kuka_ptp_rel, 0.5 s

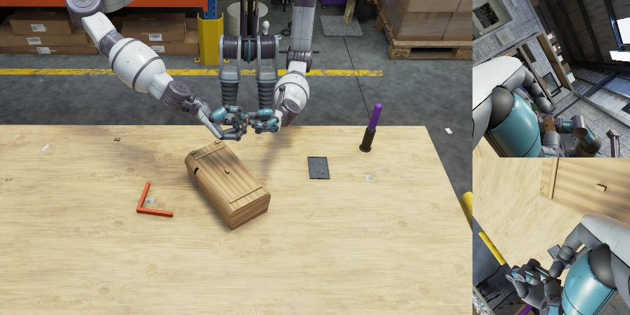R joints 83 54 -102 104 141 -29 76, 600 -28 289, -16 98 8, 36 13 -92, 0, tips 24 42 133, 27 71 135, 9 55 82. L joints 4 3 -13 105 122 -22 -29, 602 -31 290, 30 -93 23, -89 -36 -29, 17, tips 24 -32 133, 26 -84 135, 8 -54 92. Torso joints 566. Base. Camera 1673 -76 1260, -68 1 -73, 1 100 1

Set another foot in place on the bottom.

R: GRIP(0.0)
R: SET_middle({middle_x 0.0, middle_y 1.0, middle_z -1.1})
L: PTP_REL {A1 0.06, A2 -0.15, A3 -0.09, A4 -0.08, A5 -0.11, A6 0.05, A7 -0.04}
L: GRIP(11.9)
L: SET_thumb({thumb_x -0.2, thumb_y -3.7, thumb_z -0.1})
L: SET_index({index_x 0.1, index_y 3.4, index_z -0.4})
